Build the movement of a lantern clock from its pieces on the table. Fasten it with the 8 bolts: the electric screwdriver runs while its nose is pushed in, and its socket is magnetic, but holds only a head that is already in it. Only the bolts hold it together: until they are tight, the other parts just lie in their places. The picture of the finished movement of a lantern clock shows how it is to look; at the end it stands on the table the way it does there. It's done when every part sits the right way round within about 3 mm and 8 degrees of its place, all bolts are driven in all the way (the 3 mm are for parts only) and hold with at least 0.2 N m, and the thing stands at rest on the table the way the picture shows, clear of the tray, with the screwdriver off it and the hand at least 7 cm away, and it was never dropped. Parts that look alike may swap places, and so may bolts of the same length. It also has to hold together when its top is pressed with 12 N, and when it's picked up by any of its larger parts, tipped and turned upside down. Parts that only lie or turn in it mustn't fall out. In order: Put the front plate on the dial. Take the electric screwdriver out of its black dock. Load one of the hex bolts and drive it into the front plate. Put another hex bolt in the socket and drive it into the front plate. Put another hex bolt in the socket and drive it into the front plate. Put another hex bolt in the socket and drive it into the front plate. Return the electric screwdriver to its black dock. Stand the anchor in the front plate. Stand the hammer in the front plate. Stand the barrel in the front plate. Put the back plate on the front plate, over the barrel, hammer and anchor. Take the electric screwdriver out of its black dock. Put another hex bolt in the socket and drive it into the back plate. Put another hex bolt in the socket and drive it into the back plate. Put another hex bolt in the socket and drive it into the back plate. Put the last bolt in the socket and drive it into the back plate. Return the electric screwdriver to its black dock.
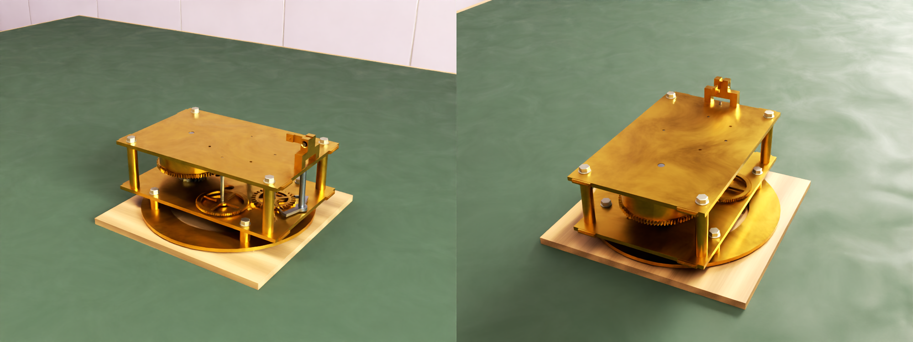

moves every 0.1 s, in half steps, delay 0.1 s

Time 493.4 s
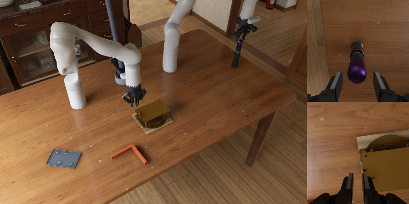C544 R474768509502600499595499532014e408647487 L642749647501600499415500447048e573633643

R428498418500556502503e416482507 L500542502
R425498423500556502495 L498536500500500498490
R424500427500554500500 L500522500
R420500428500552500500 L498508500500500500463
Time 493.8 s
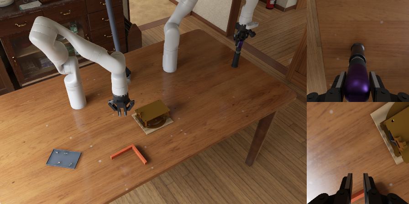C544 R458768492501600499600499491011e391643489 L641757647501600499415501447038e576634643

R416502428500550500500
R416502430500548500500
R414502433500548500500
R413500437498548500500e443494523
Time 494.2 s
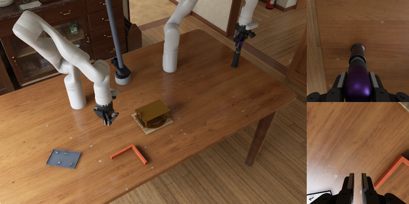C544 R439769477501600499590499457012e377640494 L642757647502600499415501447034e576634643

R410498441498548502500
R407498448500550502500
R402498455500552500500
R395498464500552500500
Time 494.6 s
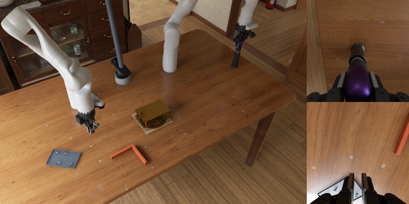C544 R419768466500600499568499427012e366639501 L642757647502600499415501447034e576634643

R394498470500554500500
R397502474498554500500
R401512477498552500500
R410526480500548502500
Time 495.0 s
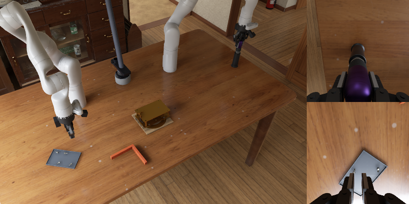C544 R397769460499600498535499406012e359637509 L642757647502600499415501447034e576634643

R439554487500534500500
R469580495500518500500
R492580501
R500560500
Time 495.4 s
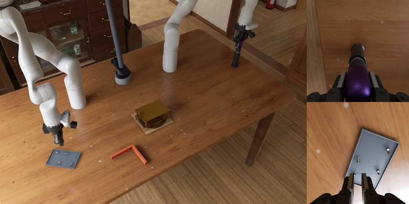C544 R387783459500600500518500402012e355642501 L642757647502600499415501447034e576634643

R504534499
hold
hold
hold
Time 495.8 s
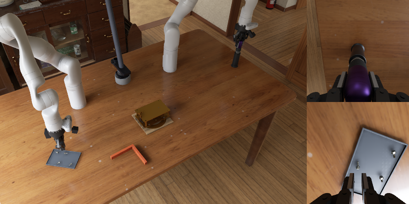C544 R388787459499600499519499402012e356644497 L642757647502600499415501447034e576634643

hold
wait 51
R500502500
R500512500
R500524500e497514480
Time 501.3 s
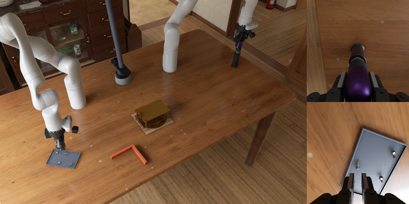C544 R388787459499600499519499402012e356644497 L642757647502600499415501447034e576634643

R498536500
R498540500
R498536502
R500522500
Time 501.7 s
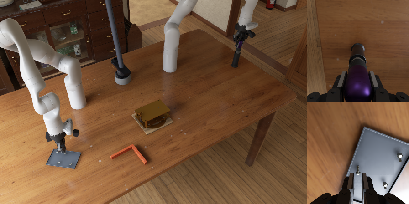C544 R387795459499600499519500402012e357649491 L642757647502600499415501447034e576634643

R498512500
R500506500
hold
hold
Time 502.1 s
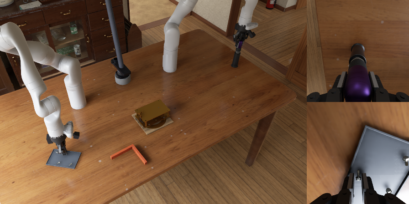C544 R387797459499600499519499402012e357649489 L642757647502600499415501447034e576634643

hold
R500500500500500500496
hold
hold
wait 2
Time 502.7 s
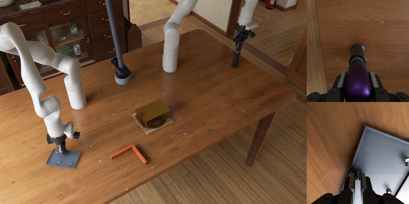C544 R387797459499600499519499402008e357649489 L642757647502600499415501447034e576634643

R500502500500500500497
hold
hold
R502502498
R503500493
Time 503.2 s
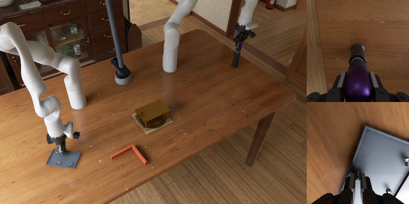C544 R387797459499600499519499402007e357649489 L642757647502600499415501447034e576634643

R506500489
R508502489
R508502489500500500506
hold
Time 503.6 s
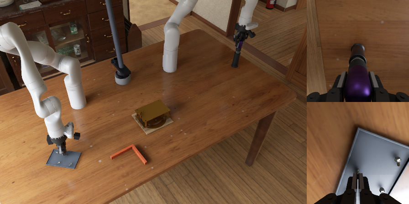C544 R388796456499600499519499402001e358650489 L642757647502600499415501447034e576634643

hold
hold
hold
hold
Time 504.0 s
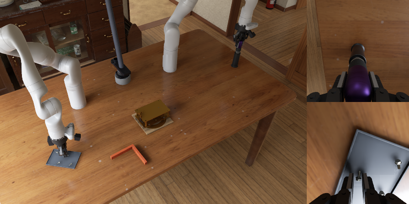C544 R389798456499600499519499402013e358650488 L642757647502600499415501447034e576634643

R500498500
R498488500500500500503
R498476500500500500497
R498464498
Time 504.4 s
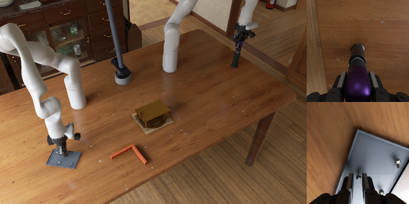C544 R389795456499600499519499402011e357649490 L642757647502600499415501447034e576634643

R500460498
R500464498
R500476500
R500488500
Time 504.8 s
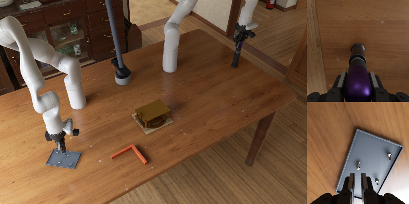C544 R389788456499600499519499402010e356645495 L642757647502600499415501447034e576634643

hold
R500500500500500500503
hold
hold
R500500500500500500495
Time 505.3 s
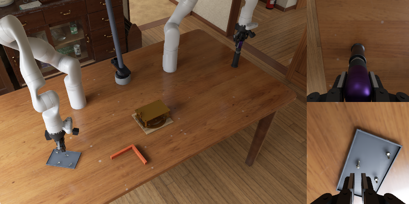C544 R389787456499600499519499402013e356645496 L642757647502600499415501447034e576634643

hold
hold
hold
hold
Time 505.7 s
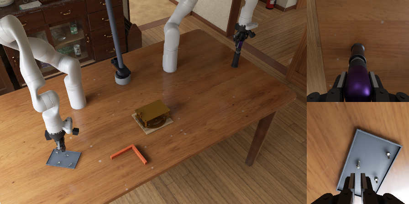C544 R389787456499600499519499402008e356645496 L642757647502600499415501447034e576634643

hold
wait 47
R500500500500506500500
R502498500500518500500
R502496500500534498500
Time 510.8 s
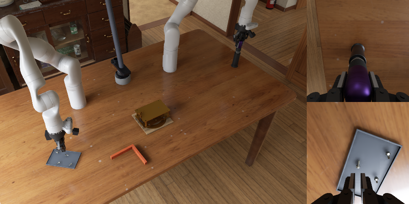C544 R389787456499600499516499401008e357645496 L642757647502600499415501447034e576634643

R502496500500550498500
R500496502502564498500
R504496501501570496500
R502494500501572496500e513490508
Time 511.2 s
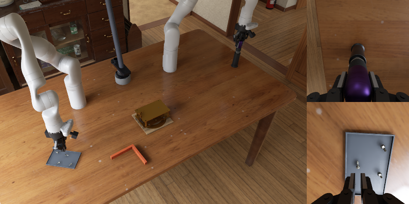C544 R389787457500600500477500403008e361642497 L642757647502600499415501447034e576634643

R504494499503570495500
R502494500503572495500
R504494499504572497500
R502494500504572497500
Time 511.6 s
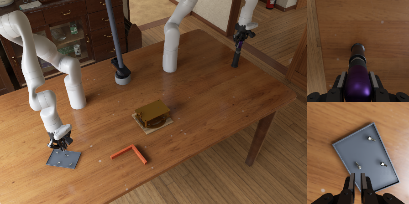C544 R390785458504600501430503428008e365640499 L642757647502600499415501447034e576634643

R502496500504570497500
R502496502506570497500
R504496501506572497500
R502494500506572497500
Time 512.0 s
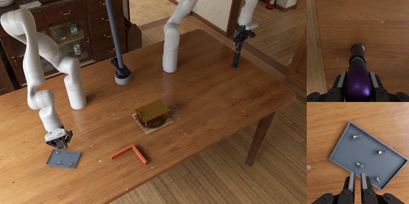C544 R391784458506600502404506473008e370638500 L642757647502600499415501447034e576634643

R502496500506570497500
R504496499508570497500
R504496501507572495500
R502496500508572497500e511496504
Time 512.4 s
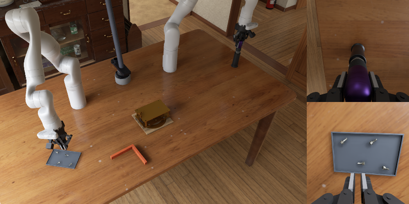C544 R392784459510599503404509526008e374637501 L642757647502600499415501447034e576634643

R502496500510570496500
R504496499510570496500
R502494500510572496500
R504494499510570496500
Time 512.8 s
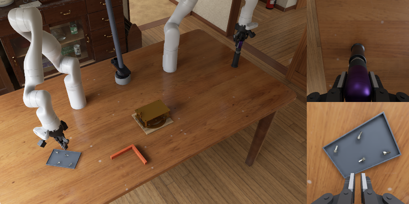C544 R394782458514599502431508571008e377636501 L642757647502600499415501447034e576634643

R502496500512570498500
R502498500512570498500
R502504500512568496500
R502516500508552497500
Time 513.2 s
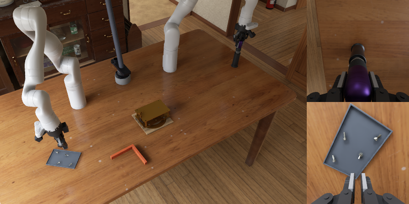C544 R395782458517598502476502597008e382636501 L642757647502600499415501447034e576634643

R500532500506526499500
R500532500502508500500
R500520500
hold
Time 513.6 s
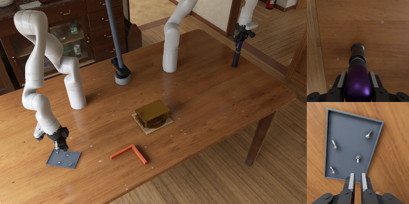C544 R395787457519598502494499600008e382639496 L642757647502600499415501447034e576634643

hold
hold
hold
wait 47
R500510500
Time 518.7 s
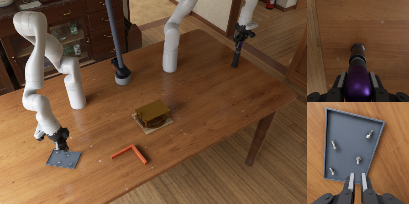C544 R395787457519598502494499600008e382639496 L642757647502600499415501447034e576634643

R500522502
R503536504
R504540501
R502536502
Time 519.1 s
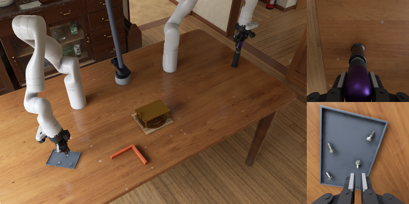C544 R396794458519598502494499600008e381642491 L642757647502600499415501447034e576634643

R500524500
R500512500
R500508500
hold
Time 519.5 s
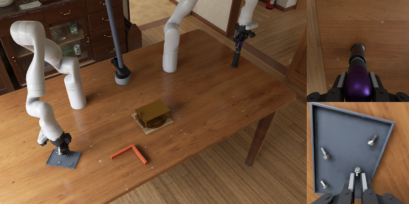C544 R396797458519598502494499600008e380644488 L642757647502600499415501447034e576634643

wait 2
R500498500500500500491
hold
R500500500
hold
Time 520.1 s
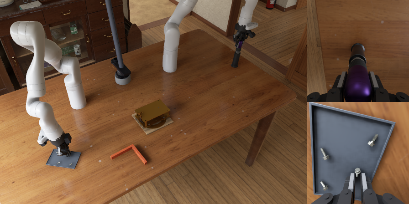C544 R396797458519598502494499600003e380644488 L642757647502600499415501447034e576634643

hold
hold
hold
hold
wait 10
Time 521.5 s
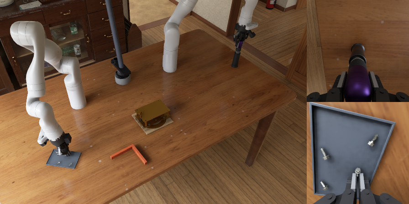C544 R396797458519598502494499600003e380644488 L642757647502600499415501447034e576634643

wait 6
R500496500 L500494500
R500478500 L500480498
R502456500500496500500 L500464498
R513440504500480498500e503470546 L502450498
R526442510501462494500 L502442500
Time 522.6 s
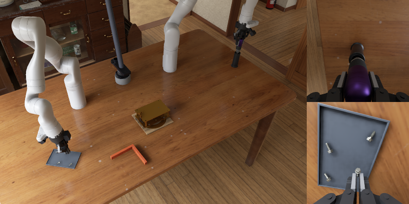C544 R397790458519598503488499599003e381640495 L641751647501600499415500447034e573633643

R538464512502446489500 L502434502
R547490515502434486500 L502424502
R549502516501428482500 L502408502
R547500517499428480500 L499402494
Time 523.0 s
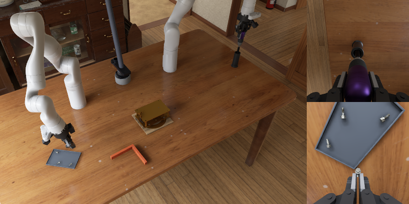C544 R405785462524596514446502584003e377640495 L642735647501600499415501447034e567630642

R547498517497432478500 L484412478500502500500
R548500519496434476500 L469432456500504500500
R546500519496434474500 L458462438500506500500
R546500519496436472500 L449488423500508502500
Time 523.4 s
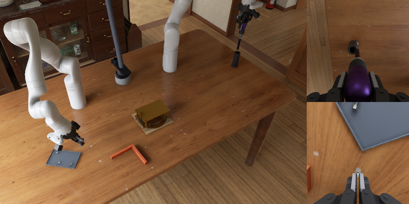C544 R415784467530592525413516547003e371645489 L636720639502600499414501449034e559627640

R548498521493436471500e457534470 L444504416500508502500
R548498521491436469500 L443502410500508500500
R548498521490436465500 L441502410500508500500
R548498523490436463500 L441502412498510500500
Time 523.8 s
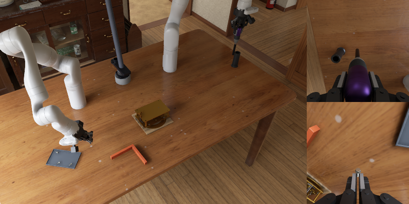C544 R423784471535587534406535507003e366650484 L626722623501600499411501453034e552626637

R546498523488438461500 L440500416498510500500
R546498523488440461500 L438502417500508500500
R546498523487442457500 L436502415500508500500
R549498527485442456500 L435502419500508500500
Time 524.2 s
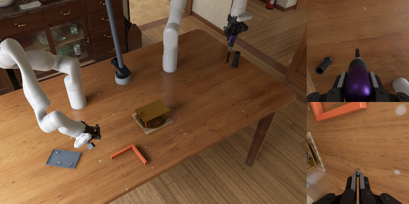C544 R434783476541579545431560459003e356664475 L611722602501600499408501460034e543624635

R546498525483446454500 L431500422498508500500
R546498523485446454500 L428500426498508500500
R544498523484448452500 L422498429498510500500
R546498525482450450500e470588462 L418500432500510500500
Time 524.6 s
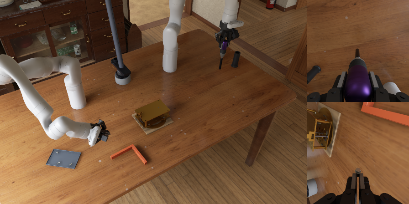C544 R443783481547570554476569431003e350678467 L596723586501600499406501466034e539624635

R546498525480452449500 L417500434500508500500
R546500523479454447500 L415504439500508502500
R546498523479456445500 L414504441498508500500
R546496523479458445500 L412504445498508500500
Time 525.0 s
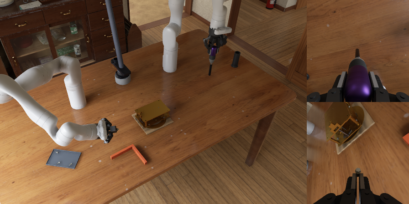C544 R453783486552559561527556422003e346698460 L578724573501600499404501471034e536624635

R546496523479460445500 L411500449500508500500
R546498523479460443500 L409498450500508502500
R546500521477464443500 L407498448498508500500
R544500519477470445500 L409500450498508500500
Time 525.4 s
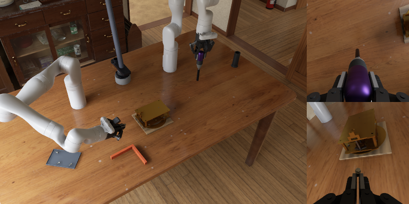C544 R464783490556548568567523429003e347719455 L559724562501600499403501477034e536624633

R533498517483476454500 L409502450500508500500
R522498511489484467500 L409504450500508502500
R513498504493492483500 L409504448498508502500e527506455
L410502445498508500500
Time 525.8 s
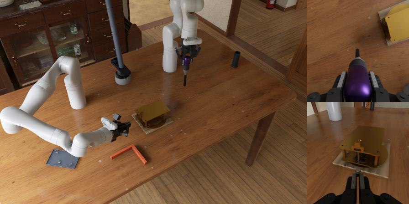C544 R470782493558540571578499438003e349732454 L540725551501600499402501483034e541625626

L410502445500508500500
L410502445500508500500
L414504443500508500500
L418502440498508500500
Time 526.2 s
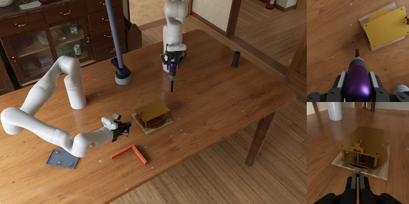C544 R470782492558540571578498438003e349731454 L521726539501600499401501488034e544628611

L419502436498508502500
L421502434498508502500
L420502432500510500500
L422502429500510500500
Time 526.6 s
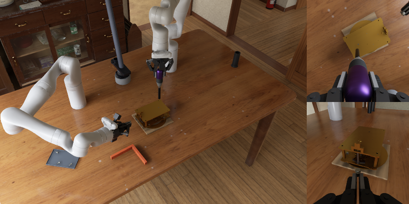C544 R470782492558540571578498438003e348731454 L505726525500600499400500494034e541634593

L422502427498508500500
L424504429498508500500
L420502430498508500500
L422502429498508500500
